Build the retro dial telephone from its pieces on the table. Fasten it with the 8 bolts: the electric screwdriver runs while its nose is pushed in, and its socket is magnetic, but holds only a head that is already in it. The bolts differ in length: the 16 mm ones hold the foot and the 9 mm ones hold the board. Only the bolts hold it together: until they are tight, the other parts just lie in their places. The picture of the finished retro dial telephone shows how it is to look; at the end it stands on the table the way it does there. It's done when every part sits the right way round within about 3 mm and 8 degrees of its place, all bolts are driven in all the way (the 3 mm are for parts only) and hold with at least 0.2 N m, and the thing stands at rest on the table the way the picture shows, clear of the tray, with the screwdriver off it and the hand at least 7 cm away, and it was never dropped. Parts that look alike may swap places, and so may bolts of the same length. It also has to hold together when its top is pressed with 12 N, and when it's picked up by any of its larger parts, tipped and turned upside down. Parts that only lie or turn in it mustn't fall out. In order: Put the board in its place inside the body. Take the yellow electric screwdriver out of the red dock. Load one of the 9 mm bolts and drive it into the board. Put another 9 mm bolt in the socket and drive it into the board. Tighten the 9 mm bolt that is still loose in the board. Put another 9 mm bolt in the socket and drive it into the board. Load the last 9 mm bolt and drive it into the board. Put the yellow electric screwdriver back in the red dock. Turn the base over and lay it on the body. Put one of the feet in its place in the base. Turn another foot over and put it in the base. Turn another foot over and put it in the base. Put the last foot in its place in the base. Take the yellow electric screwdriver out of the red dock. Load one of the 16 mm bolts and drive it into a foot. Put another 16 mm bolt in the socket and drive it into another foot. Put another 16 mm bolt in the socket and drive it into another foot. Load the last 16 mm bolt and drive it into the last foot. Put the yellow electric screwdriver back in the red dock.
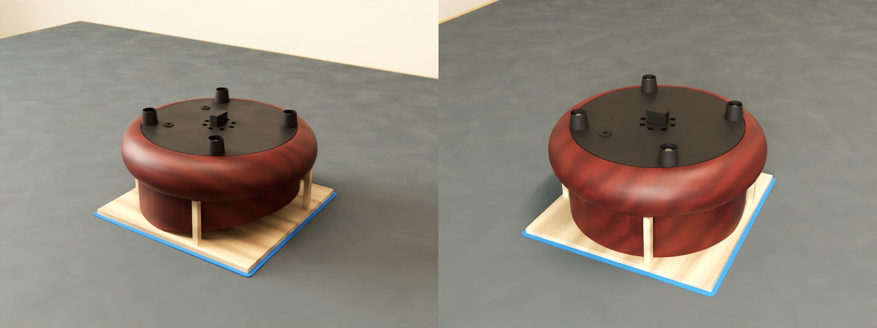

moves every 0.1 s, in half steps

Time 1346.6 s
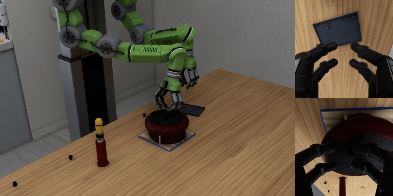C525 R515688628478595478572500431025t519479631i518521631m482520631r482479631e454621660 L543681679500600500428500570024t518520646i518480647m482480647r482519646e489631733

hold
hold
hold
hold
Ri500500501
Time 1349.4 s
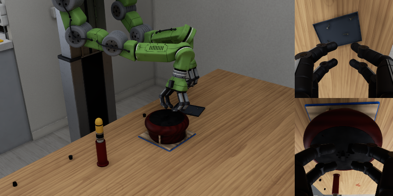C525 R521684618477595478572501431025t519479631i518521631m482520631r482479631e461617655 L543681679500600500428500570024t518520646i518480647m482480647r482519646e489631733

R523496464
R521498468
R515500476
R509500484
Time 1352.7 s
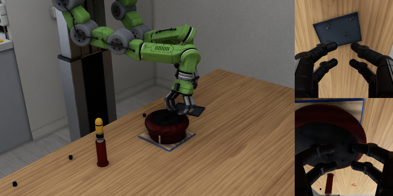C525 R526685611478595478572501431025t519479631i518521631m482520631r482479631e468614650 L543681679500600500428500570024t518520646i518480647m482480647r482519646e489631733

hold
hold
hold
hold
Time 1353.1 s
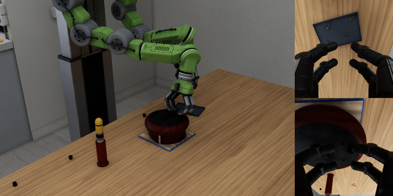C525 R526685611478595478572501431025t519479631i518520630m482520631r482479631e468614650 L543681679500600500428500570024t518520646i518480647m482480647r482519646e489631733

hold
Ri500500501
hold
Ri500501501
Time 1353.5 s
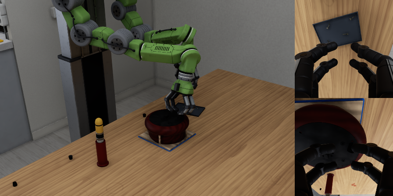C525 R526685611478595478572501431025t519479631i518521631m482520631r482479631e468614650 L543681679500600500428500570024t518520646i518480647m482480647r482519646e489631733

hold
hold
hold
hold
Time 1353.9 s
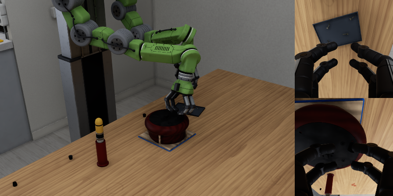C525 R526685611478595478572501431026t519479631i518521631m482520631r482479631e468614650 L543681679500600500428500570024t518520646i518480647m482480647r482519646e489631733

Ri500500499
hold
hold
hold
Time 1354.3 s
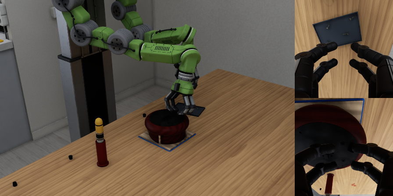C525 R526685611478595478572501431025t519479631i518521630m482520631r482479631e468614650 L543681679500600500428500570024t518520646i518480647m482480647r482519646e489631733

hold
hold
hold
hold
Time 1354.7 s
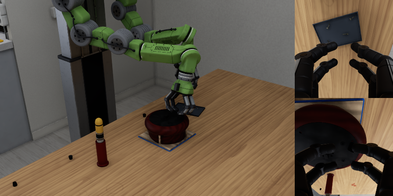C525 R526685611478595478572501431026t519479631i518521630m482520631r482479631e468614650 L543681679500600500428500570024t518520646i518480647m482480647r482519646e489631733

hold
hold
hold
Ri500500501
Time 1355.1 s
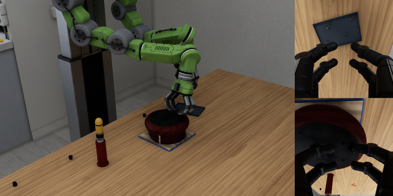C525 R526685611478595478572501431026t519479631i518521630m482520631r482479631e468614650 L543681679500600500428500570024t518520646i518480647m482480647r482519646e489631733

hold
hold
hold
hold
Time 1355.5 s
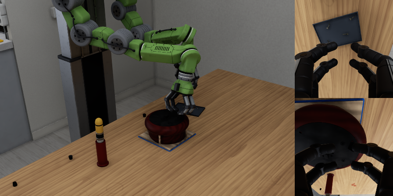C525 R526685611478595478572501431026t519479631i518521631m482520631r482479631e468614650 L543681679500600500428500570024t518520646i518480647m482480647r482519646e489631733

hold
hold
Ri500500499
hold
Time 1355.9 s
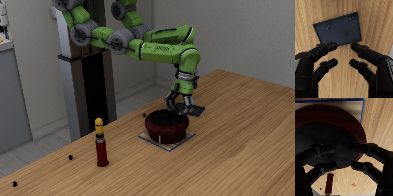C525 R526685611478595478572501431026t519479631i518521631m482520631r482479631e468614650 L543681679500600500428500570024t518520646i518480647m482480647r482519646e489631733

hold
hold
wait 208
R498498499
R490498493
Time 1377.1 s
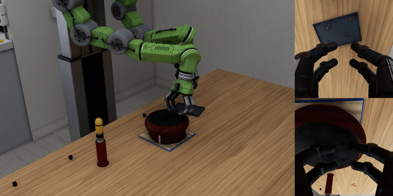C525 R526684611478595478572501431026t519479631i518521630m482520631r482479631e468614650 L543681679500600500428500570024t518520646i518480647m482480647r482519646e489631733

R480496487
R466496474
R454496462e465522489
R441498450
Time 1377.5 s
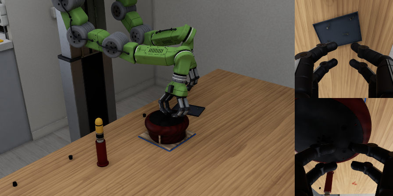C525 R518684604478595478572500431026t519479631i518521630m482520631r482479631e462617649 L543681679500600500428500570024t518520646i518480647m482480647r482519646e489631733

R434500438
R433500435
R433500435
R431502434
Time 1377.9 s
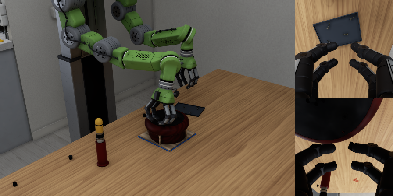C525 R503684590478595478572501431026t519479631i518521630m482520631r482479631e453621645 L543681679500600500428500570024t518520646i518480647m482480647r482519646e489631733

R432504432
R434504431
R438506433
R442518439
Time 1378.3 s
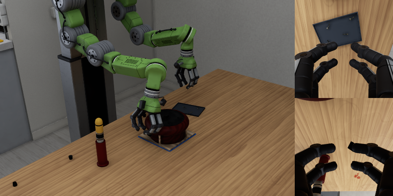C525 R489686575478595478572501431026t519479631i518521630m482520631r482479631e446623640 L543681679500600500428500570024t518520646i518480647m482480647r482519646e489631733

R449530447
R459548460
R471560472
R483564484
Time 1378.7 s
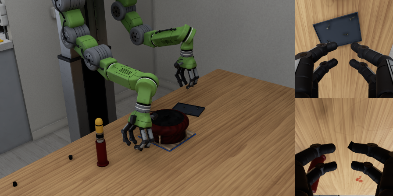C525 R481698566477595479572502430026t519479631i518521630m482520631r482479631e444626636 L543681679500600500428500570024t518520646i518480647m482480647r482519646e489631733

R493558490
R497546497
R499532502
R498518504
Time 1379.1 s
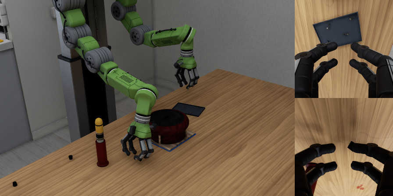C525 R480707565477595478572502431026t519479631i518521630m482520631r482479631e445628634 L543681679500600500428500570024t518520646i518480647m482480647r482519646e489631733

R499508502
hold
Ri500500501
hold
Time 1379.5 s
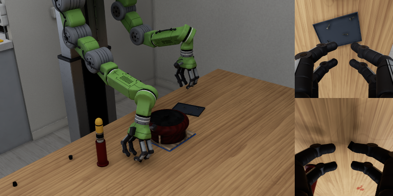C525 R480708565477595478572501431026t519479631i518521631m482520631r482479631e445628634 L543681679500600500428500570024t518520646i518480647m482480647r482519646e489631733

hold
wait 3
R499500502
hold
R499498502
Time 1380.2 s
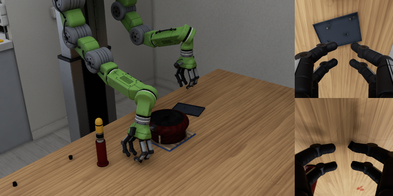C525 R480708565478595478572501431026t519479631i518521631m482520631r482479631e445628634 L543681679500600500428500570024t518520646i518480647m482480647r482519646e489631733

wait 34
Rt500499500i500501500m500502500r500498500
Rt500495500i500505500m500505500r500495500
hold
Ri500504499
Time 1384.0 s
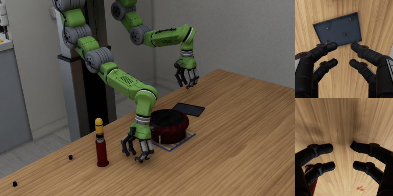C525 R480708565478595478572501431034t519475631i518525631m482524631r482475631e445628634 L543681679500600500428500570024t518520646i518480647m482480647r482519646e489631733

Ri500501499
hold
Rm500501500
Rt500495500i500505500m500505500r500495500
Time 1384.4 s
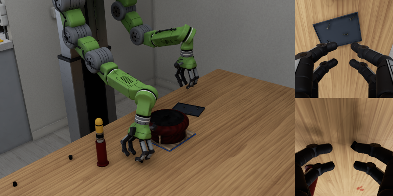C525 R480708565478595478572501431035t519474631i518526630m482525631r482474631e445628634 L543681679500600500428500570024t518520646i518480647m482480647r482519646e489631733

R499500502
hold
hold
hold
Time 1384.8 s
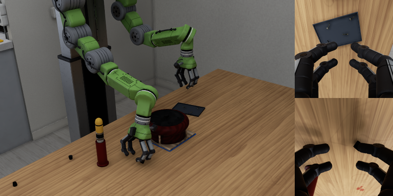C525 R481708565478595478572501431045t519469631i518531631m482530631r482470631e445628634 L543681679500600500428500570024t518520646i518480647m482480647r482519646e489631733

Rt500498501i500503502m500503501r500497501
Rt500497502i500504504m500504503r500496503
R497496501t500498501i500502502m500503501r500498501
R497492501t500496506i500507508m500506507r500494507
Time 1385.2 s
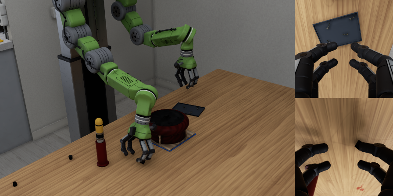C525 R480708565478595478572501431050t519467632i518533633m482533633r482467633e445628634 L543681679500600500428500570024t518520646i518480647m482480647r482519646e489631733

R500490500i500504504m500502502r500498502
R500488500t500495507i500509509m500506508r500494508
R499488502t500496506i500503503m500501502r500499502
R498488504t500496505i500504506m500505507r500495507
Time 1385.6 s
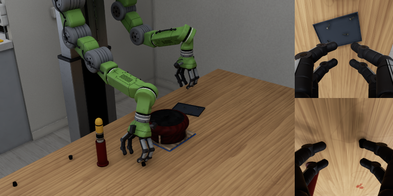C525 R481705565478595478572501431064t519461641i518542641m482539640r482461639e444628635 L543681679500600500428500570024t518520646i518480647m482480647r482519646e489631733

R498488504t500497503i500500501m500502503r500498503
R497486501t500496504i500503505m500505507r500495507
R498488499t500499500i500499499m500501500r500500501
R500490500t500495502i500504503m500504503r500496503
